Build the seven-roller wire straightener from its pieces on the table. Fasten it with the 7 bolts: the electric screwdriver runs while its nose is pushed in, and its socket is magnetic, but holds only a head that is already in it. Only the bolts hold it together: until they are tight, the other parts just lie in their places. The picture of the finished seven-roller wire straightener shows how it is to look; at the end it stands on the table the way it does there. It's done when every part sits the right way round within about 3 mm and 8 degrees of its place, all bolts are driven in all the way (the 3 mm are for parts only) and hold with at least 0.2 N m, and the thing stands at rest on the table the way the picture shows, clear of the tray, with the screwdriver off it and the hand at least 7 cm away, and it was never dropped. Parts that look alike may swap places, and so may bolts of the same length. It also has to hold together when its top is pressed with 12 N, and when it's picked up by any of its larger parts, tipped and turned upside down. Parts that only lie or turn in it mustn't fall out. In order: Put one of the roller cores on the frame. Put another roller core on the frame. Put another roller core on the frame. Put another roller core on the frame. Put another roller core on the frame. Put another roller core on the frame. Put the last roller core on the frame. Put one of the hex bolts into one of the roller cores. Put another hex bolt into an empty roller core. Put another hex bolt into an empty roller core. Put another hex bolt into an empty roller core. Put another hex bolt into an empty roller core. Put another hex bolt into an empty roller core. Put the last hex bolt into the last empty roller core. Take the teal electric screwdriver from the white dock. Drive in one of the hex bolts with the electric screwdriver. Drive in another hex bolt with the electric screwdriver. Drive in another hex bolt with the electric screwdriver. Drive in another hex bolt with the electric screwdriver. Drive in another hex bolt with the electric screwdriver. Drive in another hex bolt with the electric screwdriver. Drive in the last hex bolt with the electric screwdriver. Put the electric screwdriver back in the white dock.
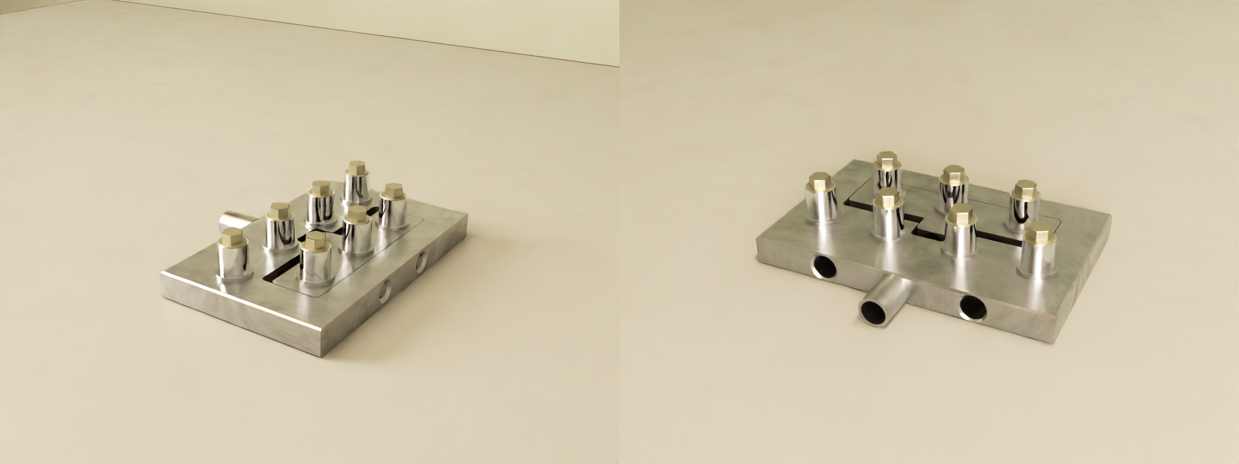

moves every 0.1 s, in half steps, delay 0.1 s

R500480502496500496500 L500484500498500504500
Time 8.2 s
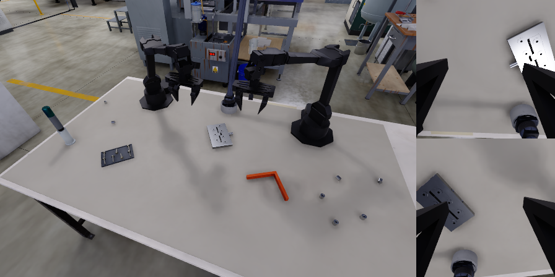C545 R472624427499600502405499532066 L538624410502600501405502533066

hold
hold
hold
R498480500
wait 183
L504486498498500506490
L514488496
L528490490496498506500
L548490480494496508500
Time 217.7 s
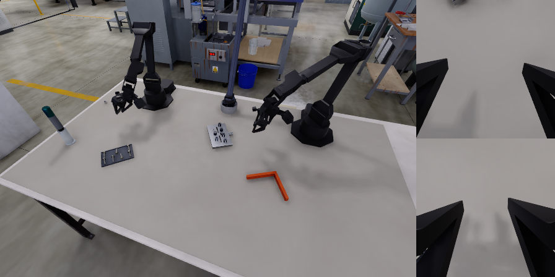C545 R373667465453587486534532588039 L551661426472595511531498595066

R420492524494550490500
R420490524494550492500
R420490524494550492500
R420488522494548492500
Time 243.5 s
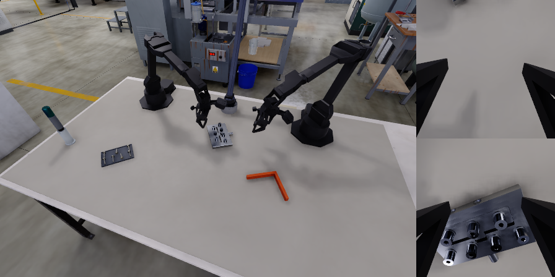C545 R488668444510600502512497599066 L551661425471595511531498595066

R370442462490536476500
R368448462490538478500
R368452460490538480500
R368454460488538480500
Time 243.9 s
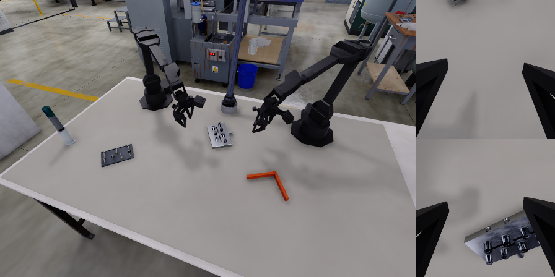C545 R468662438520598497529497596066 L551661425471595511531498595066

R368456458486540482500
R366458456486542482500
R366458454484544484500
R364458454484544484500
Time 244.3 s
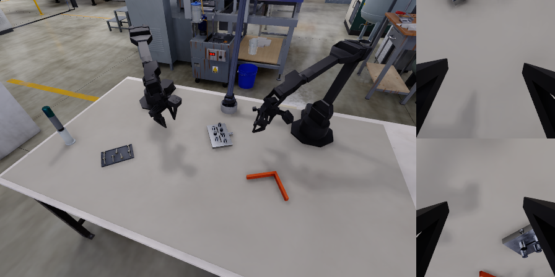C545 R448658432526596488548498588066 L551661425471595511531498595066

R364462456482544486500
R364466456480542488500
R362468452480542490500
R360470448480540490500
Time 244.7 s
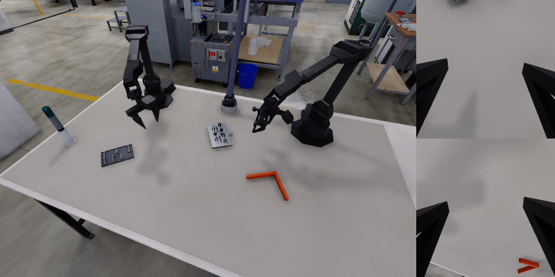C545 R424655424529592474569499573066 L551661425471595511531498595066

R358474448480540492500
R356478448480538492500
R358484450482536494500
R362486454484534496500
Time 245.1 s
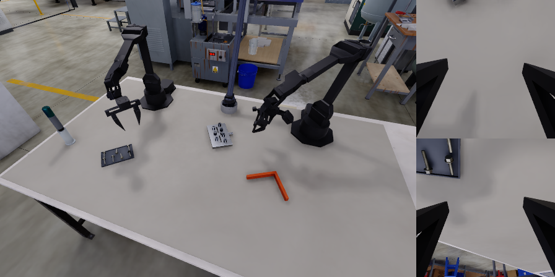C545 R405653419527589463581500559066 L551661425471595511531498595066

R376486458484528498500
R396484464486522498500
R422482472486516500500
R446482478488512500500
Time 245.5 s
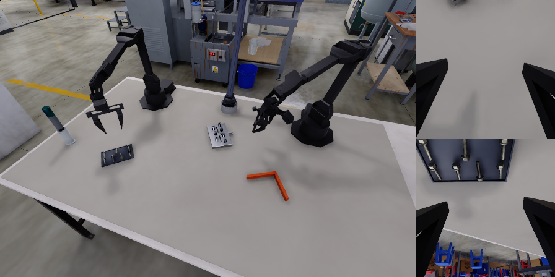C545 R386654414522586454589501545066 L551661425471595511531498595066

R468482482
hold
R488480488494502502500
hold
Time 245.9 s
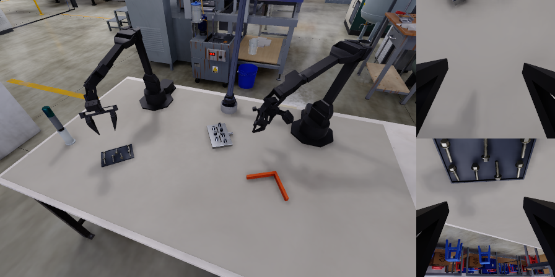C545 R380654412521585451591501541066 L551661425471595511531498595066

hold
hold
hold
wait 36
R496486490496500502460
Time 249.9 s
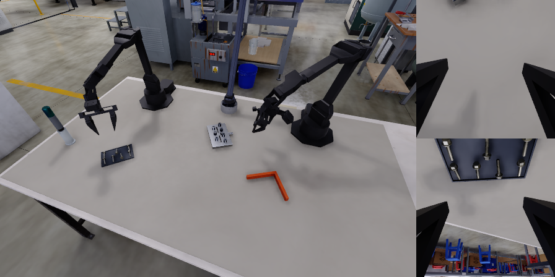C545 R380654412521585451591502541066 L551661425471595511531498595066

R500490482494500502460
R504502474494500502460
R506516462
R508534452496502502500
